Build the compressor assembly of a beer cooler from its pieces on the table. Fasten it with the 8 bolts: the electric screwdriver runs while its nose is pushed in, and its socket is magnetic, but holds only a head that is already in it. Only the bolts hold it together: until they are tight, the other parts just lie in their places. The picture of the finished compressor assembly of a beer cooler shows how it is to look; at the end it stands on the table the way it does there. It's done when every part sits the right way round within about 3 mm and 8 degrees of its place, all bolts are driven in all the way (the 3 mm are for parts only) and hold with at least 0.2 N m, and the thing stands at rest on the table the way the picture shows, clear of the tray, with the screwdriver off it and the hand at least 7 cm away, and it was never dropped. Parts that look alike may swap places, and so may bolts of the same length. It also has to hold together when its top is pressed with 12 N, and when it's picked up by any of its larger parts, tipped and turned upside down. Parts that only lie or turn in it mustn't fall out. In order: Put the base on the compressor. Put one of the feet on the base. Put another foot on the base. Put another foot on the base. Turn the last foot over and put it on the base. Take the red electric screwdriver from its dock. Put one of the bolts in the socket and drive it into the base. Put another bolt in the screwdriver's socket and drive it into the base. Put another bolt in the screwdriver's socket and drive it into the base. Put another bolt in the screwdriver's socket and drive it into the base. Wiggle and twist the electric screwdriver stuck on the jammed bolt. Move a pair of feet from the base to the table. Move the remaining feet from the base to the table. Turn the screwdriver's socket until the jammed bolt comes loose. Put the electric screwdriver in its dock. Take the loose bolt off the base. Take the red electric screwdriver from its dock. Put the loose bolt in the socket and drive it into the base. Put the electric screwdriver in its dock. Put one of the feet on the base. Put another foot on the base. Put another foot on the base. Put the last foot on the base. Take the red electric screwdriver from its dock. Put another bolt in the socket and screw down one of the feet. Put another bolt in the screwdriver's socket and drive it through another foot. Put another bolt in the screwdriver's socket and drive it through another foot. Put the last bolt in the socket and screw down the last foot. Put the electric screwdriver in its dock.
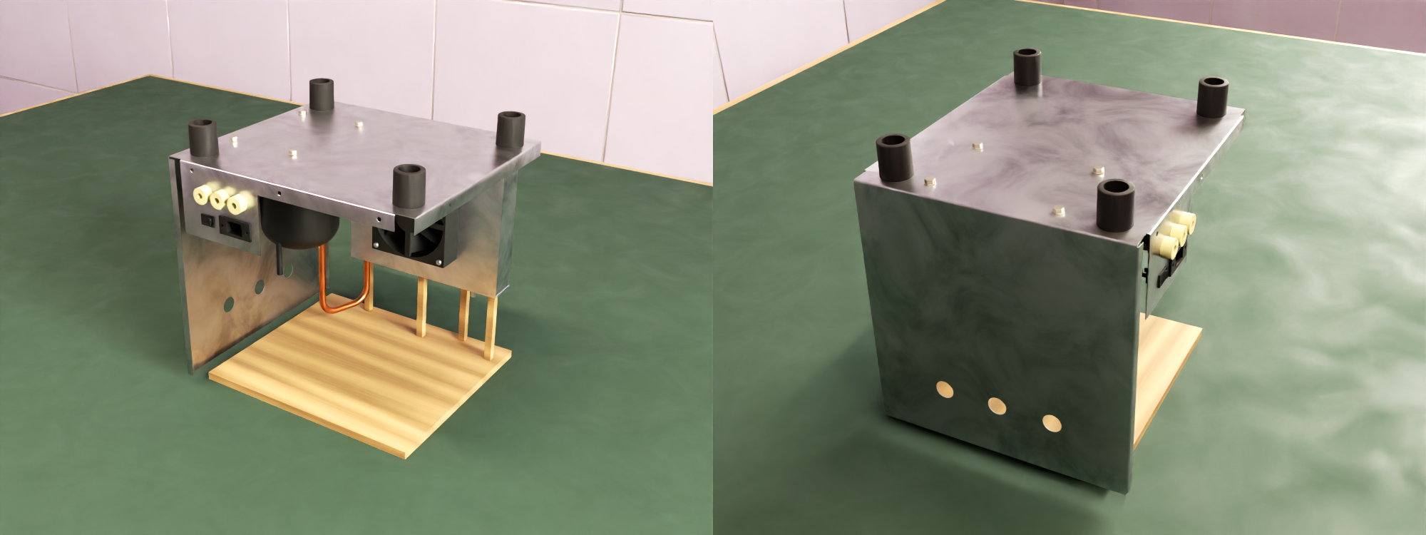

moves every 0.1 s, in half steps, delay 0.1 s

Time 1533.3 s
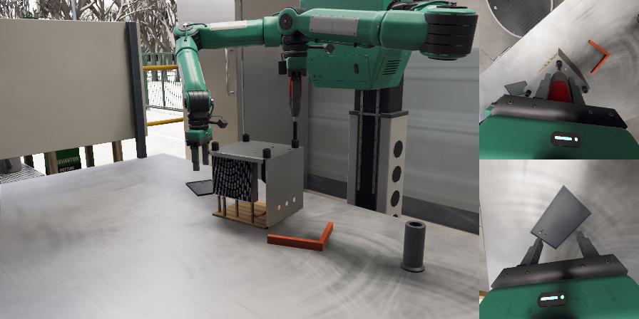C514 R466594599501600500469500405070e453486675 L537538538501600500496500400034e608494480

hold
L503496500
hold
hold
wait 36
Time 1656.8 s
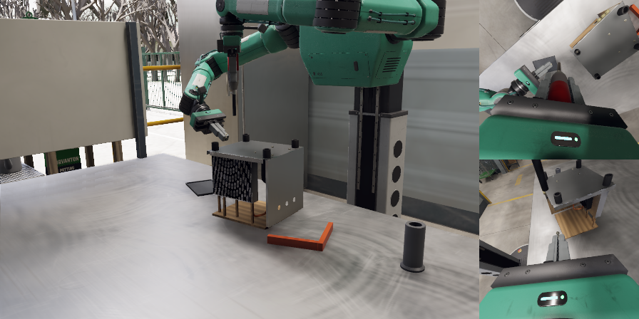C514 R490566586559541430423502436001e471517713 L496523581500600500496500400034e558479513

R522458483476496482500 L500496506
R519466485480496486500
R515476489486498491500
R509486492492500494500 L503498500
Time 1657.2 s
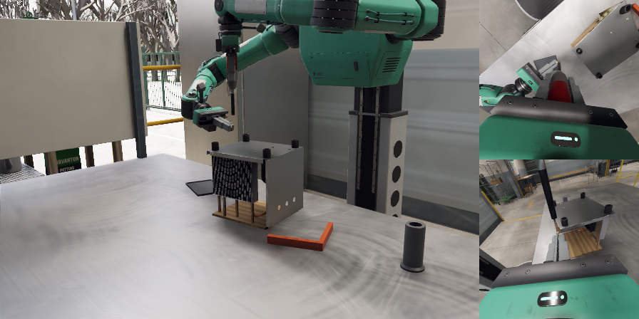C514 R494558583564521427425500434001e473523712 L495522582500600500496500400034e558479513

R506492497
R504496499499498499500 L503498503
hold
hold
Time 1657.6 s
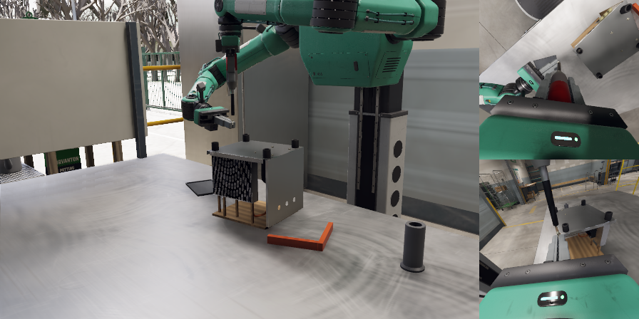C514 R494557582565518426425500434001e473524711 L495523582500600500496500400034e557479514

hold
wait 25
L501504499
L500512500
L500514500
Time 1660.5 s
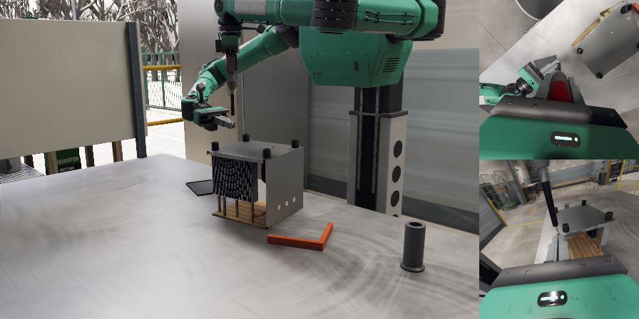C514 R494557582565518426425500434001e473524711 L494524582500600500496500400034e557479514

L503512500
L503506500500486500500
L501502499500470500500
L503500497500464500500
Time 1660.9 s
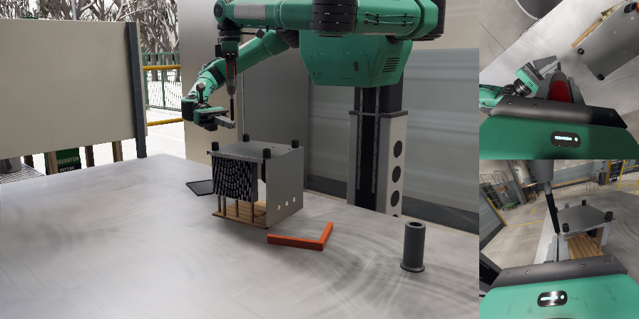C514 R494557582565518426425500434001e473524711 L494527582500600500503500400034e557481514

L506500497500462500500
L508498500499462501500
R503494500 L507498505499462501500
L504498507500462500500
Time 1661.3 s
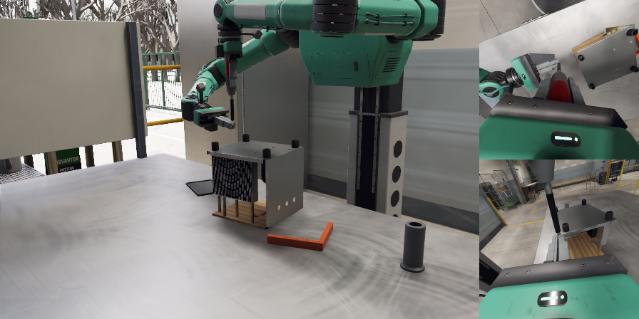C514 R494557582565518427425500433001e473524711 L494527582500600500531500405034e557480514

L500500506500462500500
R503496500 L499500501500462500500
L500500497501462501500
L503498497501462501500
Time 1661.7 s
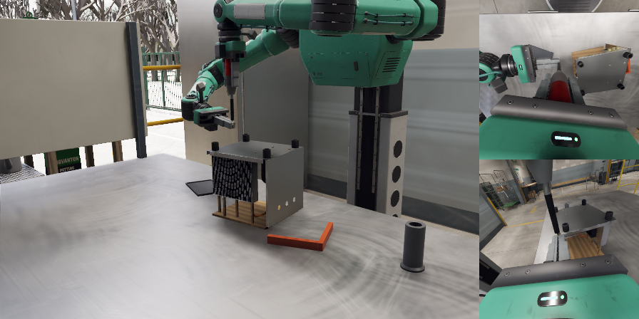C514 R494557582565518426425500434001e473524711 L494527582501600500557499418034e557480514

L504498496500462500500
L506498497499462501500
L506496500499462501500
L504496502499462501500
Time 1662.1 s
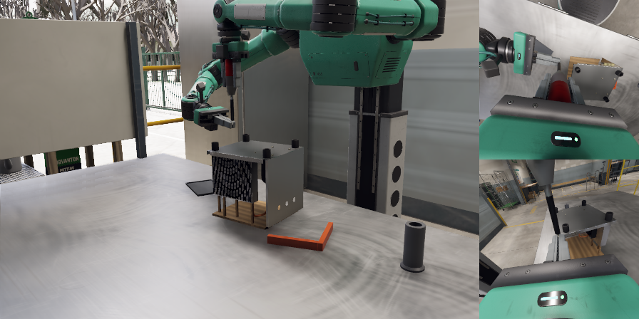C514 R494556582565518427425500433002e473524711 L494527582500600501580500440034e557481514

L504496502500462500500
L503498500500462500500
L503498500500462500500
L503496500500462500500
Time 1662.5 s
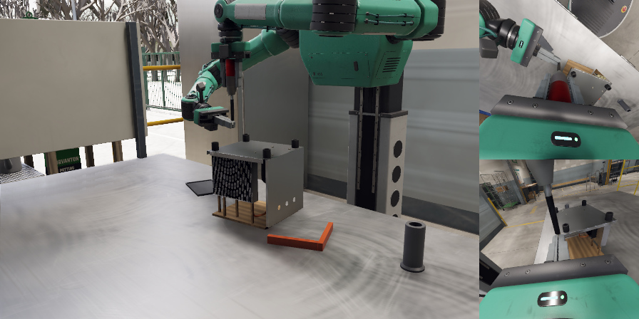C514 R494556582565518427425500433001e473524711 L494527582500600500593500462034e557481514

L503496500500462500500e497508503
L503496500500462500500
L503496500500462500500
L503496500500462500500
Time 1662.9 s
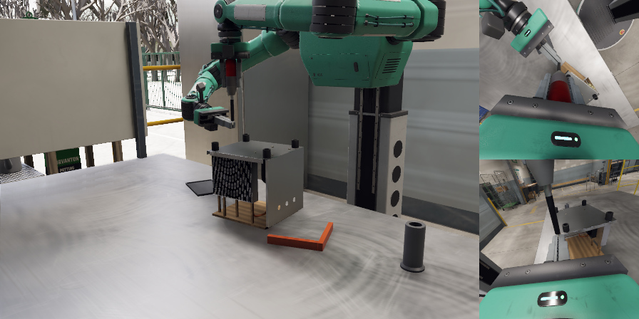C514 R494556582565518427425500433001e473524712 L494527582500600500600500490034e557481514

L504496499500464500500
L504498499
L504498499500502500500
L504498502500520500500
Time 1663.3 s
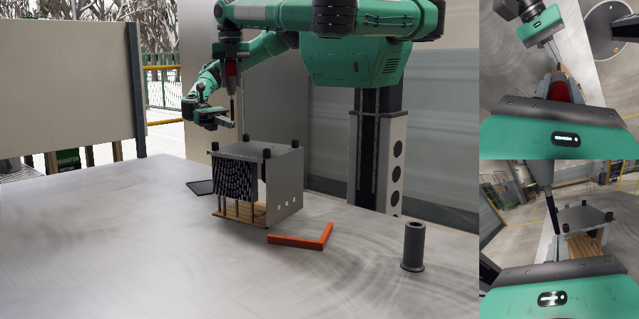C514 R494557582565518427425500433001e473524712 L494527582500600500600500509034e557482514

L504498502500530500500
L504496502500524500500
L504494502500512500500
hold
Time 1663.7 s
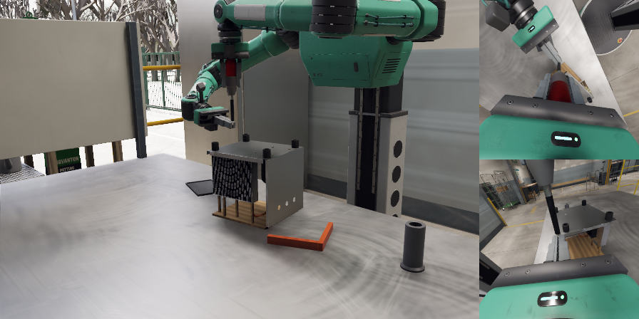C514 R494556582565518426425500434001e473524712 L494527582500600500600500493034e557481514

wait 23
L503498500
L503500500
L503500500
R504498499499500501514
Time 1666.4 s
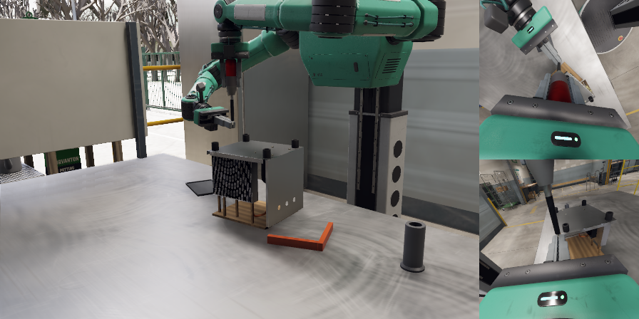C514 R494557582565518427425500434001e473524712 L494527582500600500600500492034e557481514

R504498499499500501512
hold
hold
hold
R500496503 L503494497
